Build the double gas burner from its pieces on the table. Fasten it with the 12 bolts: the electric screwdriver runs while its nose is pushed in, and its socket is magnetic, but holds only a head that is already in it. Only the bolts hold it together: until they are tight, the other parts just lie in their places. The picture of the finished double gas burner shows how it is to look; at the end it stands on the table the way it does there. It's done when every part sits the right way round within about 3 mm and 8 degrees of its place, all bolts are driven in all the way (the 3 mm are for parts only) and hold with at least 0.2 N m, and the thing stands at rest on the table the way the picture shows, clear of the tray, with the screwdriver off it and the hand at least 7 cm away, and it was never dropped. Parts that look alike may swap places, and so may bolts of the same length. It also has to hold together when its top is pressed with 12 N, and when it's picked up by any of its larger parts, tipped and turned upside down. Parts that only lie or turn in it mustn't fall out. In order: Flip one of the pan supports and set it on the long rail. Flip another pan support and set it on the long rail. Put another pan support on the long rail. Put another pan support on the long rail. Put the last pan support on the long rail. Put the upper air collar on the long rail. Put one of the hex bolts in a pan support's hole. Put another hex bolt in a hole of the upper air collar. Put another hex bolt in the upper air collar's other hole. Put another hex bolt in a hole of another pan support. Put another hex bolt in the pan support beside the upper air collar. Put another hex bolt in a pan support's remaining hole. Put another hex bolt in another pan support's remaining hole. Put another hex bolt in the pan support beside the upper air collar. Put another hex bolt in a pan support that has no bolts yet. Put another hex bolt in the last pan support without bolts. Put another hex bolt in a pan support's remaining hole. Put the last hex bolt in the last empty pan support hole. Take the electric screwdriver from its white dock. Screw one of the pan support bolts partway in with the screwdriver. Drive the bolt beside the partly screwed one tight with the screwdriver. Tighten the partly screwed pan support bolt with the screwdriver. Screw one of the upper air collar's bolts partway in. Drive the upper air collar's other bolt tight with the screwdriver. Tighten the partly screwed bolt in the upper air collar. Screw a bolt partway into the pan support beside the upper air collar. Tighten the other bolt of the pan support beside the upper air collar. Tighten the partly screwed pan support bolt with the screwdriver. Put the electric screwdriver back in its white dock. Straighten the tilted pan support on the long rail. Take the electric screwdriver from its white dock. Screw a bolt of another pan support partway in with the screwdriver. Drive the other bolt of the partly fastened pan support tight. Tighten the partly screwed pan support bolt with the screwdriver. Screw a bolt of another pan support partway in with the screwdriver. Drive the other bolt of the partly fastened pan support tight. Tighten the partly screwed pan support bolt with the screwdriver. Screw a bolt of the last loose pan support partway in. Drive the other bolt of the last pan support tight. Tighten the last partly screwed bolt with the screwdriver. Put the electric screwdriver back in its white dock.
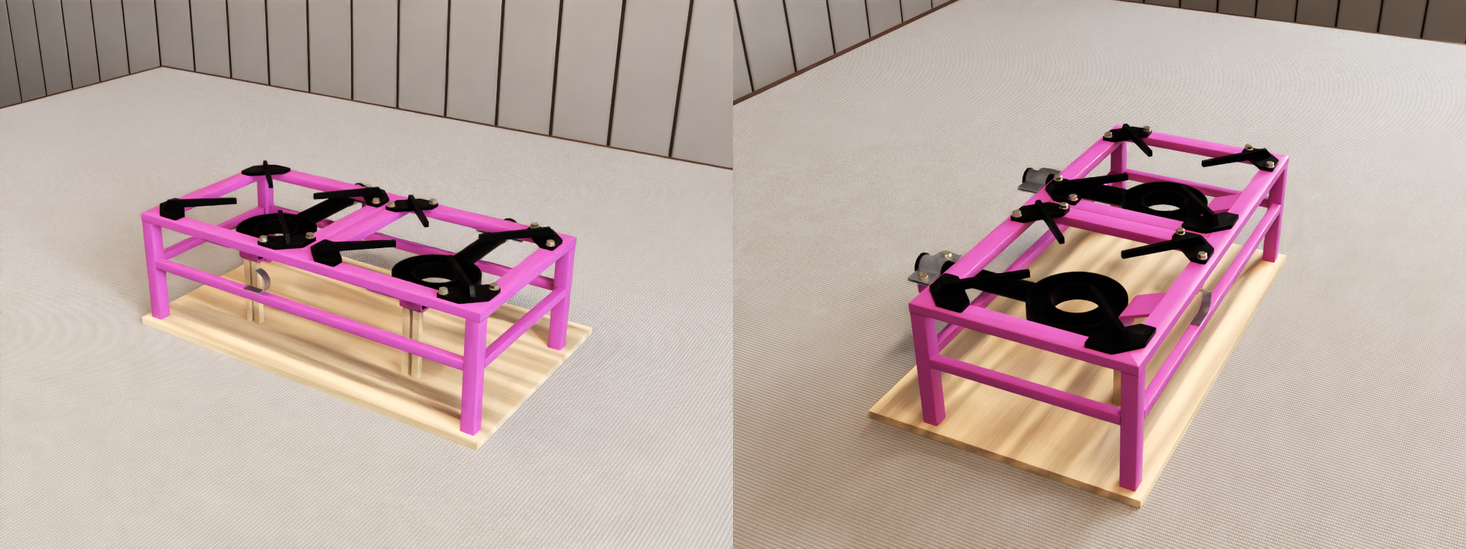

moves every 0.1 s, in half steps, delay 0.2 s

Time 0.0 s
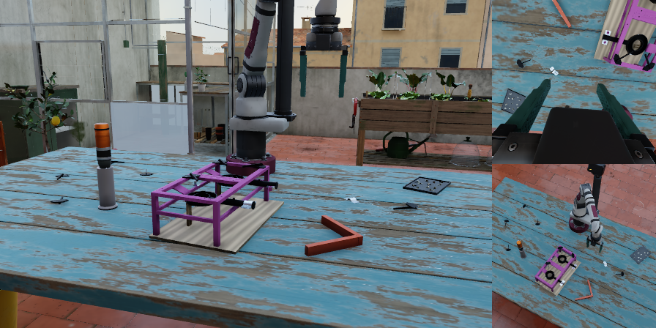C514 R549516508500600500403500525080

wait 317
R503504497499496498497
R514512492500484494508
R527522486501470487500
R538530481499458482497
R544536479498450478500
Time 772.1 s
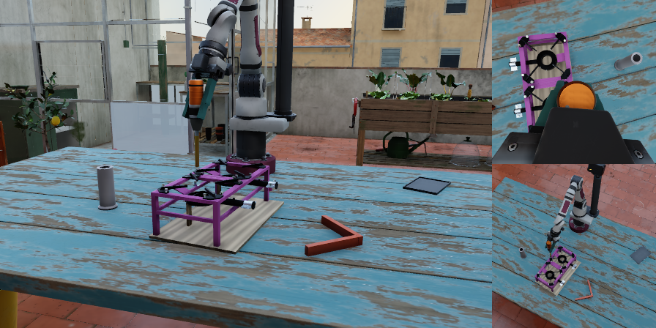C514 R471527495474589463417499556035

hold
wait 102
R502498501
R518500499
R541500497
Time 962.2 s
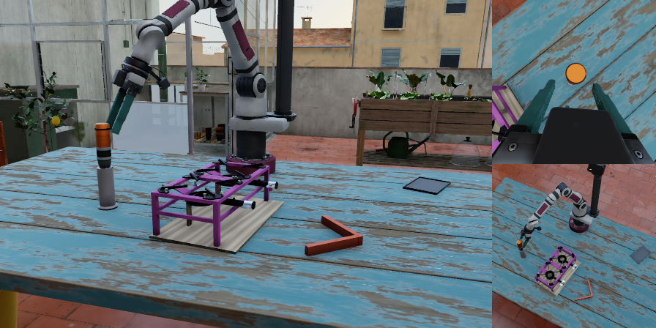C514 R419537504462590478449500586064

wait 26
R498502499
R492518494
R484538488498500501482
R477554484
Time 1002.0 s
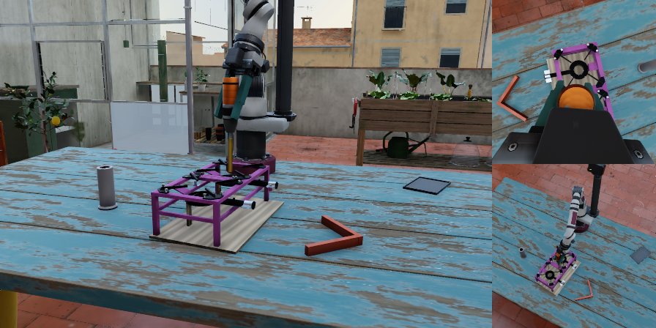C514 R492525475472589465422500562035

R503506503
R502504501
hold
hold
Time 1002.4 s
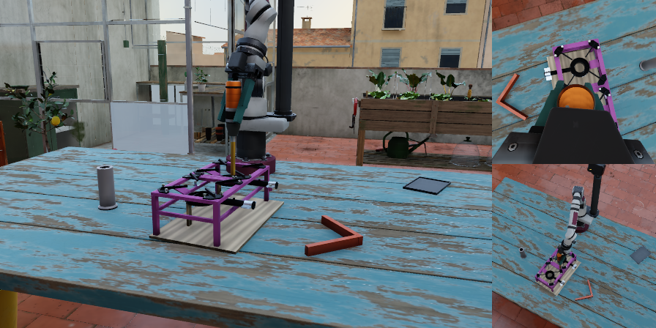C514 R493527476472589465422500562035

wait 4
R499498498
hold
hold
hold
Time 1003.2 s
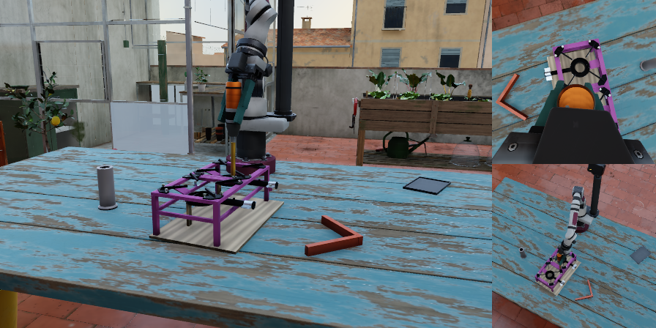C514 R493527476472589465422500562035

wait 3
R500502500
R501504502
hold
R502500499
hold
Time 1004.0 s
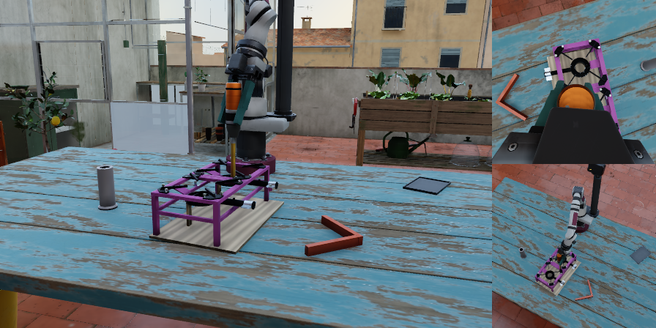C514 R493528476472589464422501562035

R502502499
hold
R500498500
hold
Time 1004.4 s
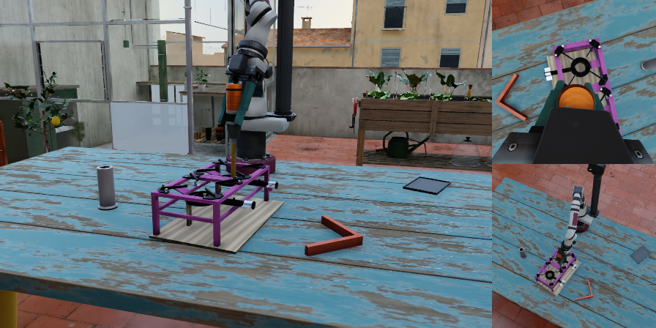C514 R494528476472589465422500562035

hold
hold
hold
hold
hold
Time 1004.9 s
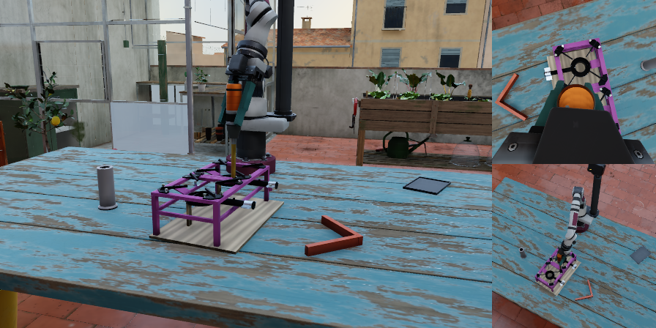C514 R494528476472589465422500562035

R500502500
R500504500
R501508502
R501510502
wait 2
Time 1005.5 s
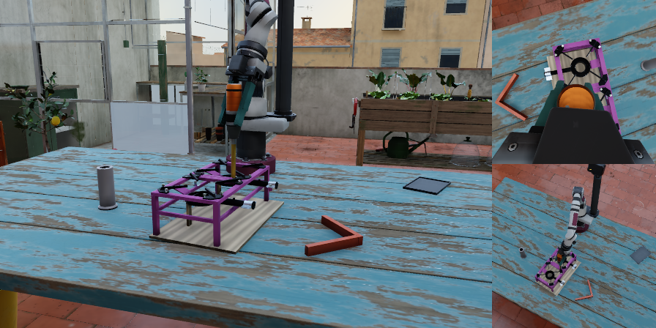C514 R494529476472589465422500562035

R500506500
hold
R499506498
hold
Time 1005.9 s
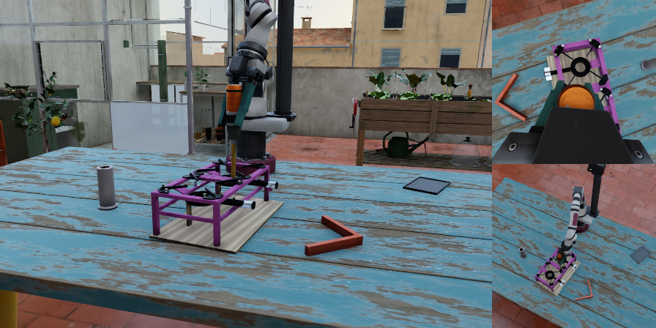C514 R494529476472589464422500562035

hold
hold
hold
R498506501
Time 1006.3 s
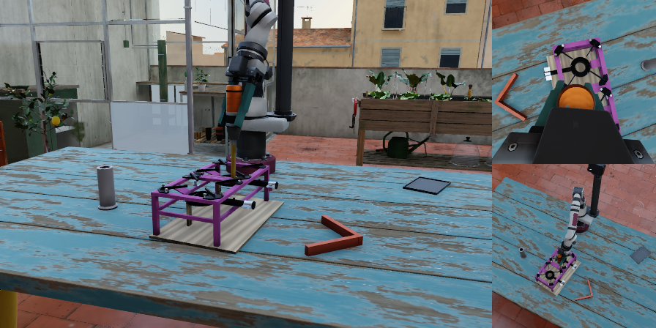C514 R494529476472589465422500562035

hold
R500502500
R500496500
R500490500
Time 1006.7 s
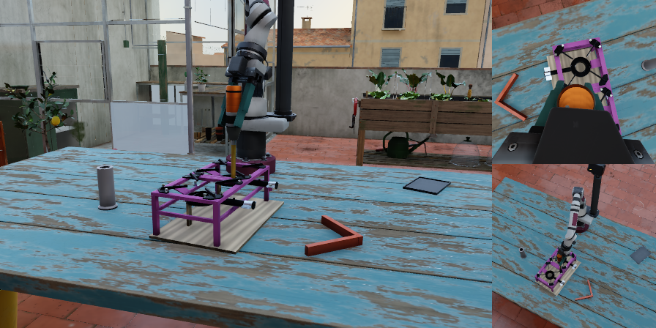C514 R493529476472589465422500562035

R500486500
R500480500
R498478501
R498478501
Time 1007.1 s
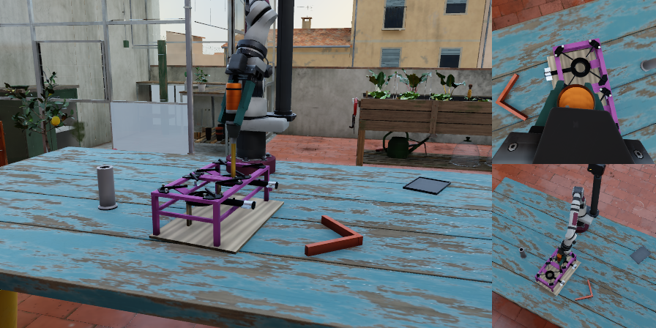C514 R493528476472589465422500562035

R500486500
hold
hold
hold
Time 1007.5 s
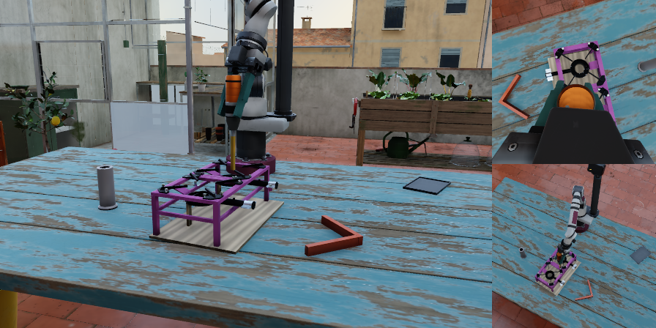C514 R493524476472589465422500562035

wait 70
R501502483502504499500
R502504464502510499500
R504506455500512500500
R503508460500510500500
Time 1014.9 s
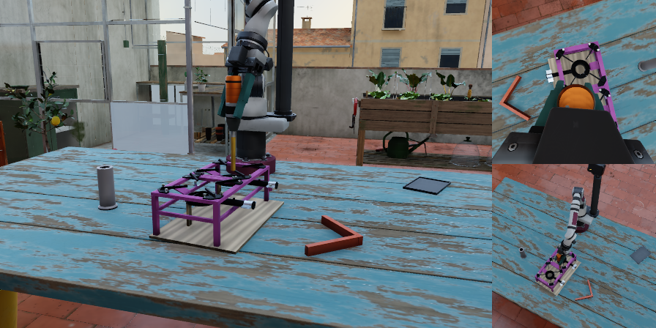C514 R493524473472590467423500564035

R503504474
R501500489
hold
hold
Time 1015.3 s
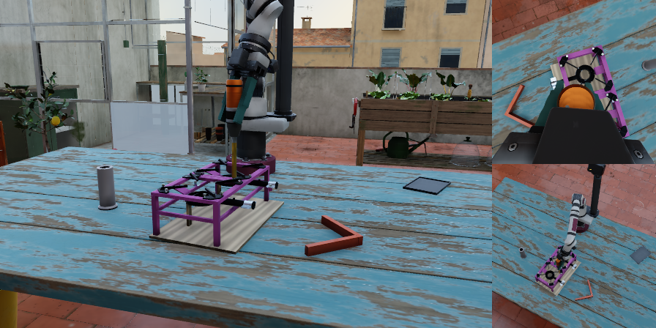C514 R494526466470590469427499569035

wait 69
R502498501
R507500504
R512502505
R514502504
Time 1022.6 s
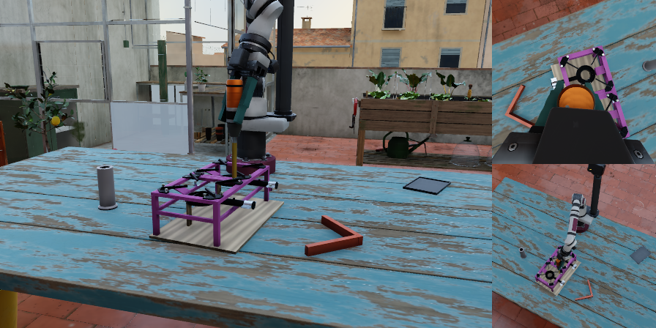C514 R494526466470590468427500568035

R512502505
R507504504
R502504501
hold
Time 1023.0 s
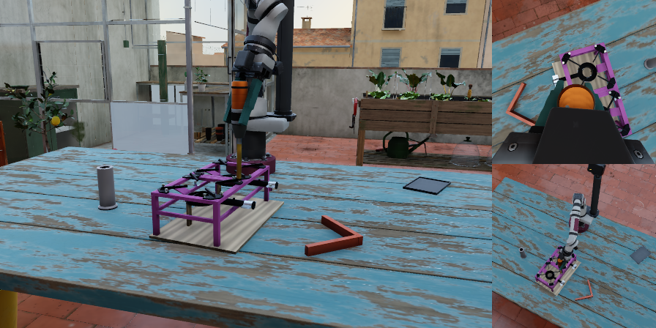C514 R497527467470590468427500568035

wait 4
R501498502
hold
hold
hold
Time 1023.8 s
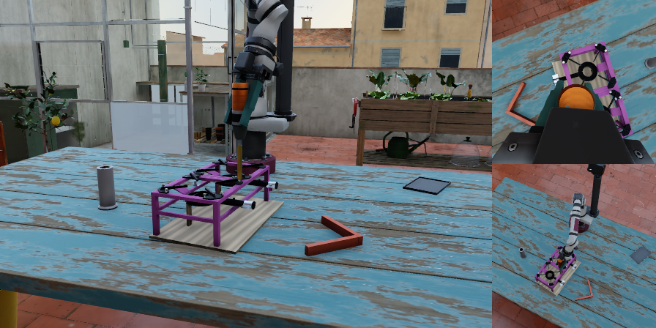C514 R497527467470590468427500568035

hold
hold
hold
hold
hold
R498500501
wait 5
R502496499
hold
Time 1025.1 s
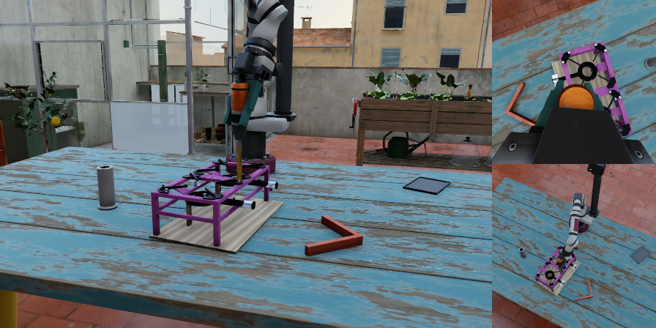C514 R497528467470590468427500568035

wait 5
R501500502
R499504502
hold
R500502500
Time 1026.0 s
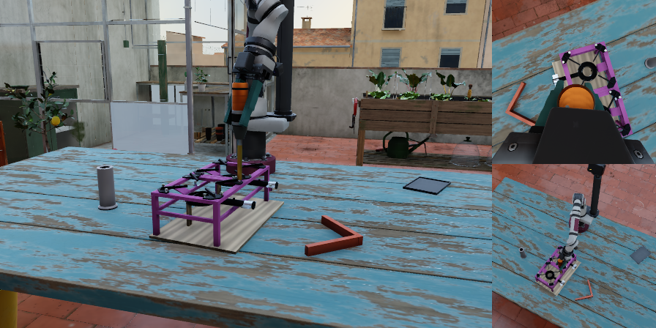C514 R497527468470590468427500568035

R500502500
hold
hold
hold
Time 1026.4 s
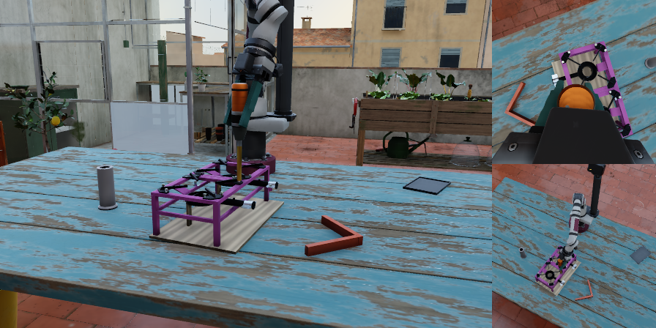C514 R497528468470590468427500568035

hold
hold
hold
hold
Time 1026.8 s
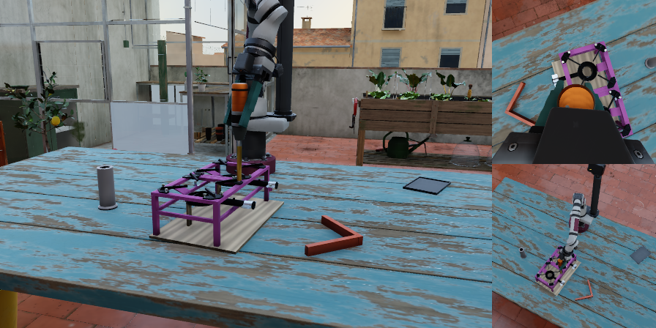C514 R497528468470590468427500568035

hold
hold
hold
hold
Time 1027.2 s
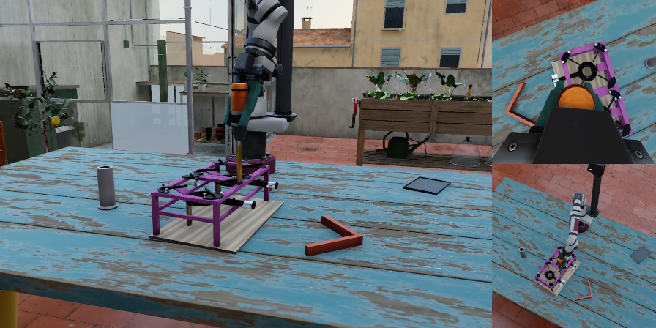C514 R497528468470590468427500568035

R500498500
R501496502
R502490499
R501484498
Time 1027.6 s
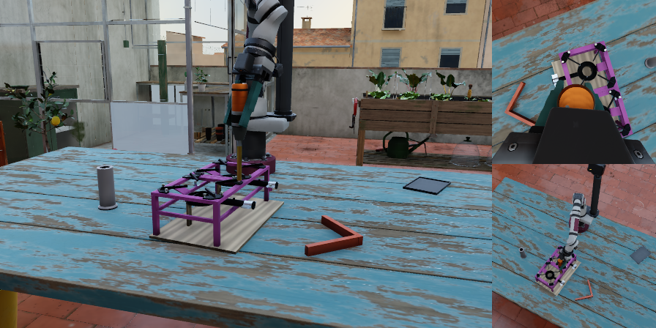C514 R497528468470590468427500568035

R493484496
R485488492500502500500
R490492493
hold
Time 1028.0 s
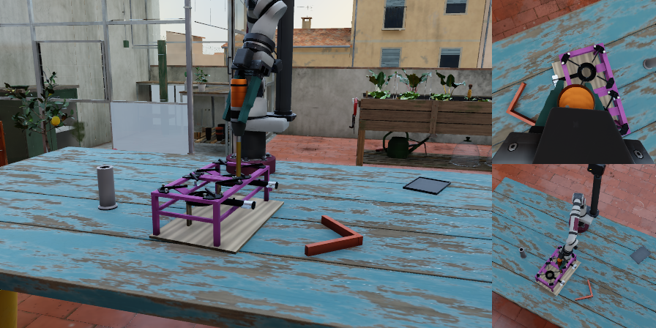C514 R496525467470590468427500568035

hold
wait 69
R503500503
R508504506
R510506505
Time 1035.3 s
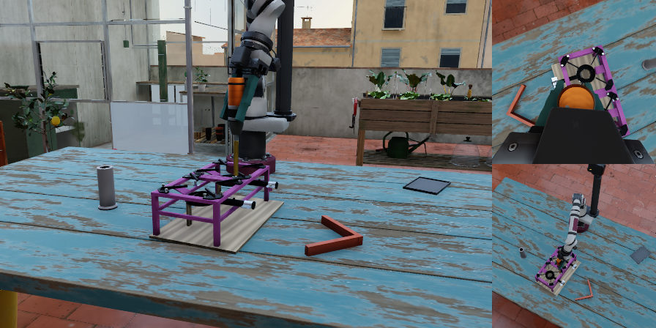C514 R495525466470590469428500569035

R507508504
R505508503
R503506503
R501502502
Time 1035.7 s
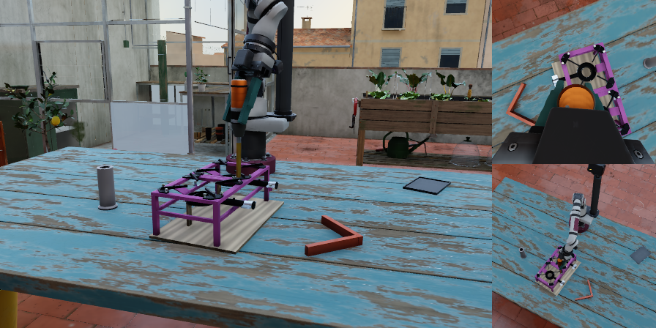C514 R496526467469590469428499569035

hold
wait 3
R500500500
R501502502
R502504501
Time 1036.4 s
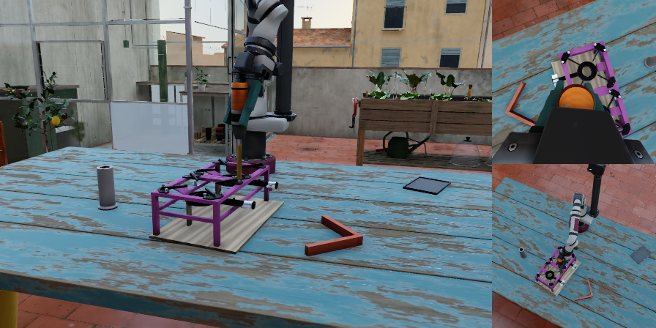C514 R497527468470590469428500569035

hold
R499500498
hold
hold
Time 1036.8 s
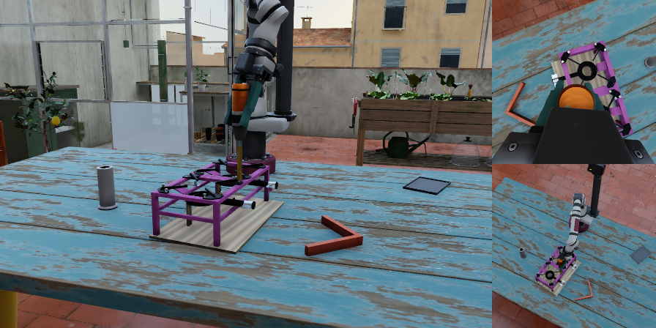C514 R497528468469590469428499569035

hold
hold
hold
hold
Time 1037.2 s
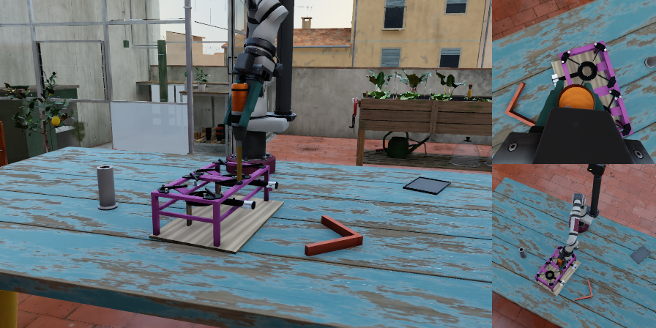C514 R497528468470590469428500569035

hold
hold
hold
hold
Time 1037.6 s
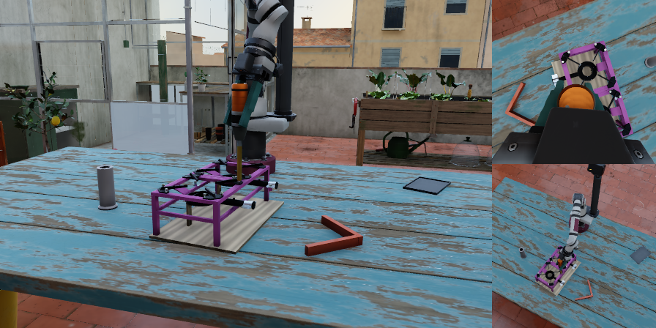C514 R497528468470590469428500569035

hold
hold
R499498498
R499494498
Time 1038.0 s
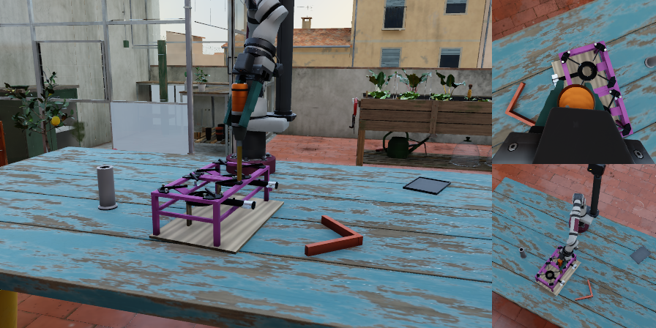C514 R497528468470590469428500569035

R500488500
R498486501
R496486499500506500500
R496488499500516500500
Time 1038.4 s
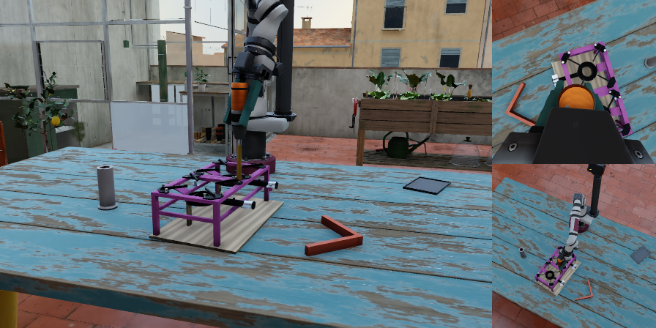C514 R497527467470590469428500569035

R494492500500524500500
R491496498500528500500
R492498500500530500500
R492498502499528502500
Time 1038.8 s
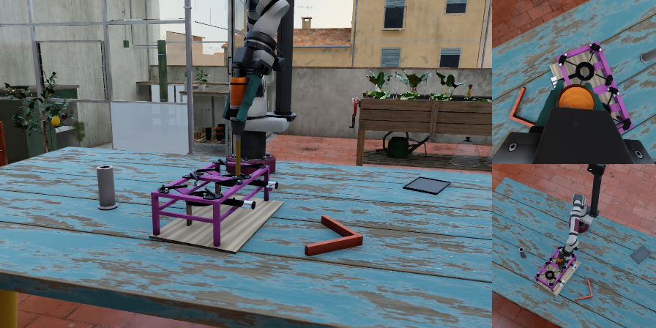C514 R495525467467590472435499576035

R494500500499522502500
R496500499500514500500
hold
R500498500500502500500
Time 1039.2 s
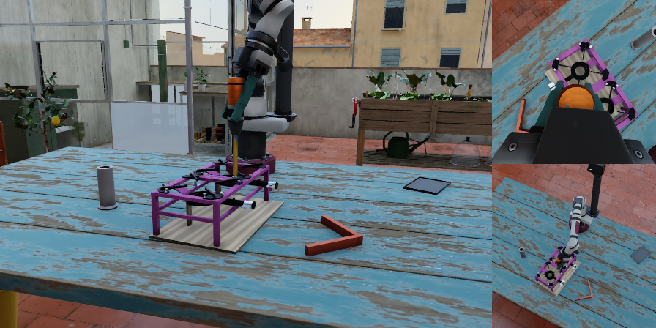C514 R494525467461590479452499588035

hold
hold
hold
hold
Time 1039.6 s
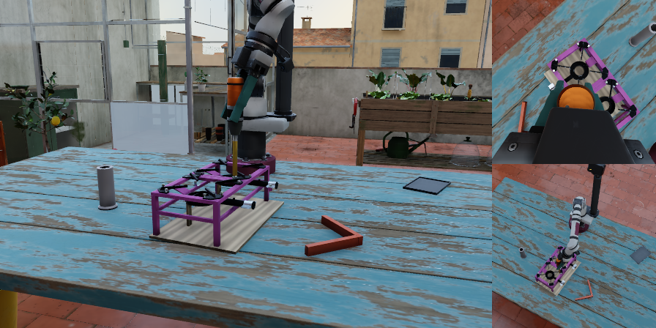C514 R494525467461590481455499589035

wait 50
R502500501
R507504504
R512506505
R511506503
R507506502
R502506501
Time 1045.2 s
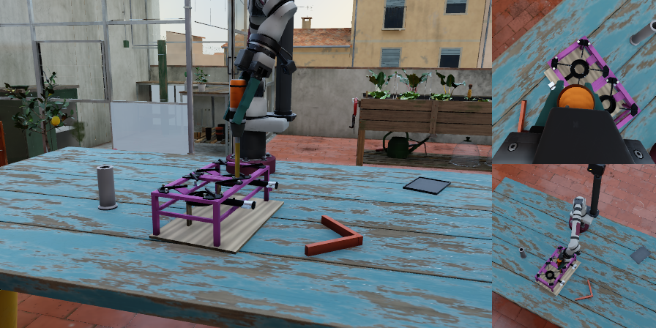C514 R495526468460590481455499589035

hold
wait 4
R502500499
R502502501
R502502501
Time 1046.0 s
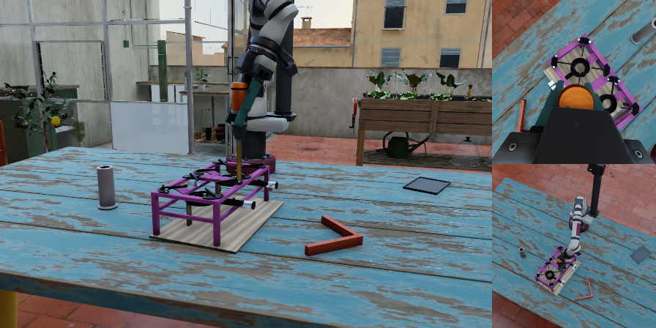C514 R496527468461590481455499589035

hold
R501500502
hold
R501502502
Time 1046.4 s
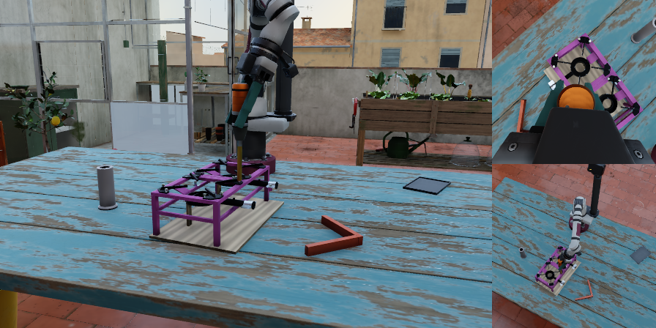C514 R496528468460590481455499589035

hold
hold
hold
hold
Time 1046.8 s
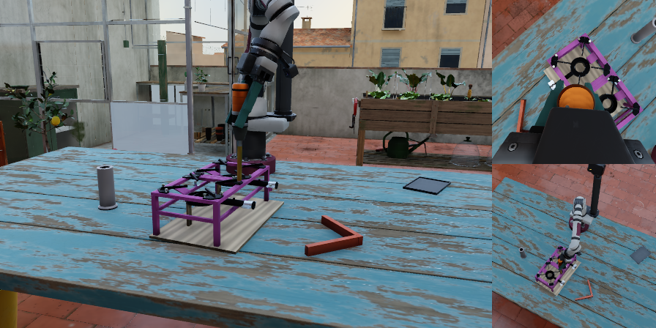C514 R496528468460590480455499589035

hold
hold
hold
hold
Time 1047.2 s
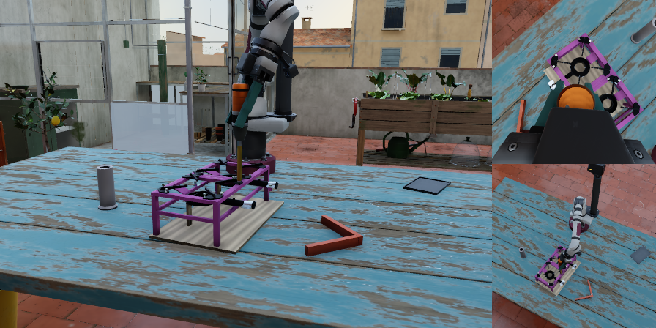C514 R496528469460590480455499589035

hold
R500500500
R499498498
R499494498
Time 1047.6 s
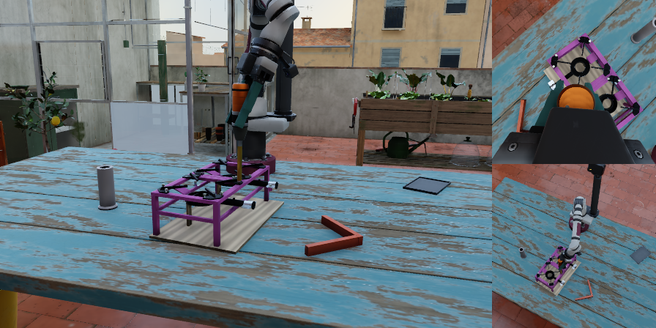C514 R496528469460590480455499589035

R500488500
R500484500500502500500
R500486500500508500500
R496490499500514500500
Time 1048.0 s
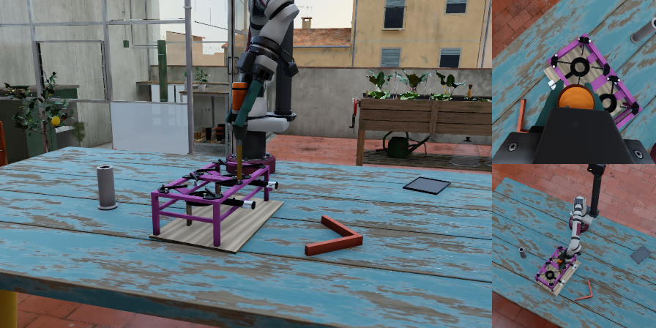C514 R496527468461590481455499589035

R492494500500522500500
R492496500500528500500
R491496498498528501500
R494498500498524501500
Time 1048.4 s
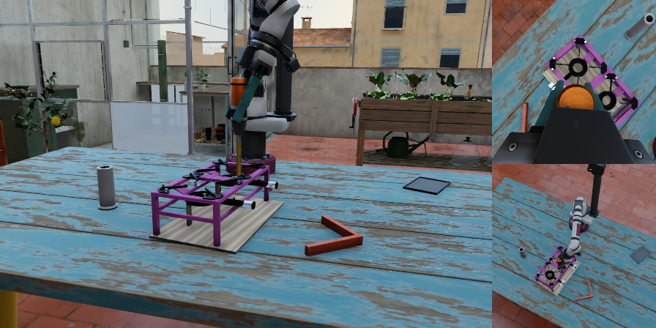C514 R495525469459590486465499594035

R496500499500518500500
R498498499500512500500
R498498499
hold
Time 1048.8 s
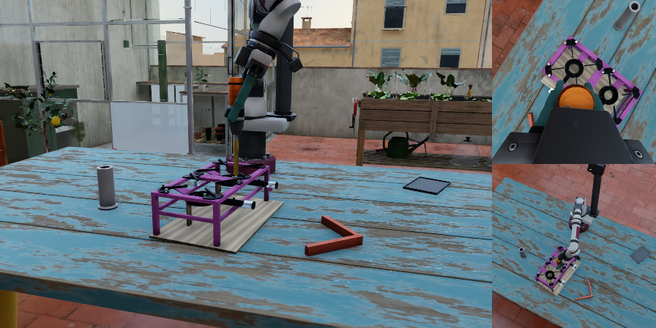C514 R494525468457590493482500598035

hold
hold
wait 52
R501500502
R505502505
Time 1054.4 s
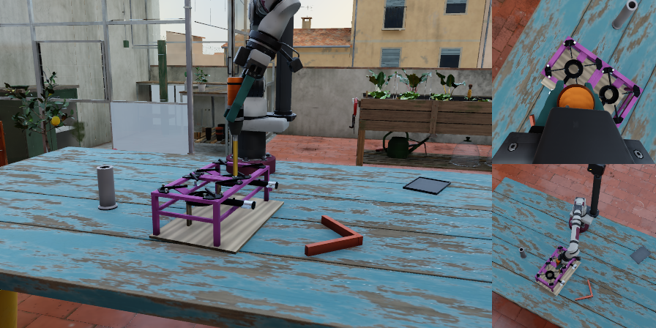C514 R493525468457590494485500599035

R508504506
R508506506
R506508507
R503506503
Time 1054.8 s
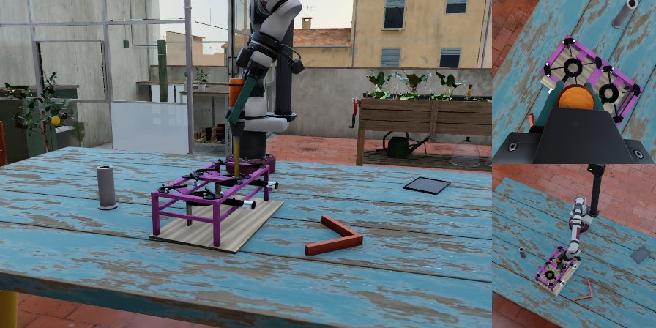C514 R494526469457590493485500599035

R502504499
hold
hold
hold
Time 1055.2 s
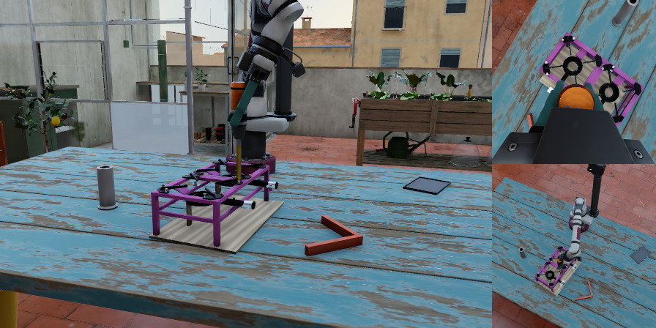C514 R495527469457590494485500599035

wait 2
R498500501
R498504501
R500504500
hold
R502502499
hold
